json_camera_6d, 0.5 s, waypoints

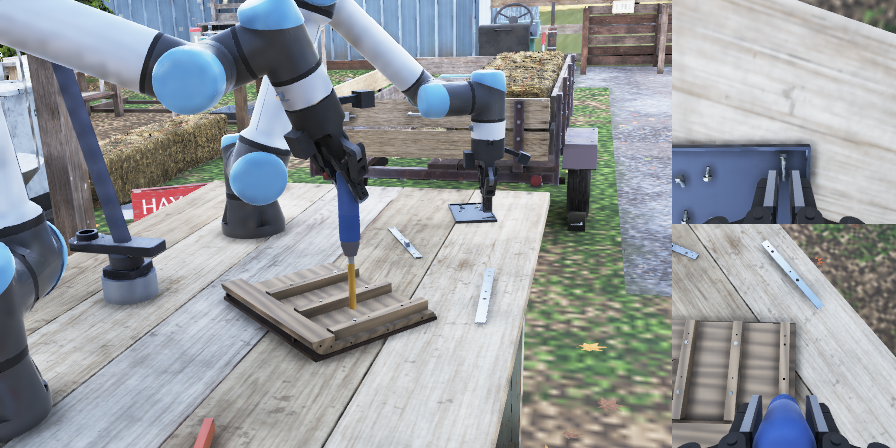R 20 -58 1101, 39 78 49, 58 21 -79, 32. L 351 -54 1731, 5 96 29, -3 29 -96, 8. Camera 524, -5 -95 -30
{"right": {"position": [0.020, -0.058, 1.101], "rotation": [0.720, -0.587, 0.371, 0.576, 0.207, -0.791], "gripper": 0.032}, "left": {"position": [0.351, -0.054, 1.731], "rotation": [0.999, -0.035, -0.041, -0.029, 0.294, -0.955], "gripper": 0.008}}

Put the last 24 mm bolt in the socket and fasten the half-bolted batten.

{"right": {"position": [0.020, -0.059, 1.101], "rotation": [0.715, -0.596, 0.364, 0.576, 0.208, -0.791], "gripper": 0.022}, "left": {"position": [0.340, -0.074, 1.725], "rotation": [0.999, -0.033, -0.037, -0.025, 0.294, -0.955], "gripper": 0.007}}
